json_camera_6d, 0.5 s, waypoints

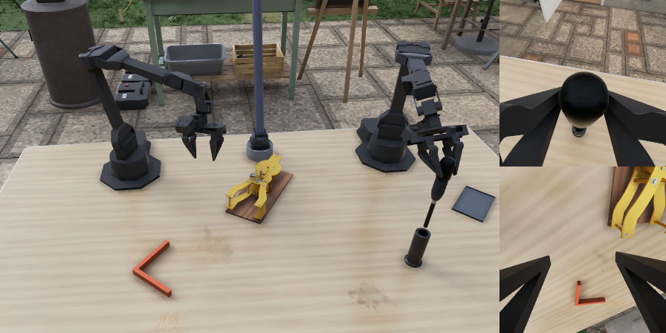R -142 -32 1286, 2 94 34, 90 13 -41, 65. L 461 12 981, 18 97 -18, -97 14 -19, 34. Camera 918, 0 -80 -60
{"right": {"position": [-0.142, -0.032, 1.286], "rotation": [0.432, -0.312, 0.846, 0.901, 0.129, -0.413], "gripper": 0.065}, "left": {"position": [0.461, 0.012, 0.981], "rotation": [0.160, -0.211, -0.964, -0.971, 0.143, -0.193], "gripper": 0.034}}

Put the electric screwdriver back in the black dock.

{"right": {"position": [-0.138, -0.047, 1.268], "rotation": [0.790, -0.381, 0.480, 0.605, 0.361, -0.710], "gripper": 0.065}, "left": {"position": [0.461, 0.070, 1.023], "rotation": [0.160, -0.211, -0.964, -0.971, 0.143, -0.193], "gripper": 0.025}}
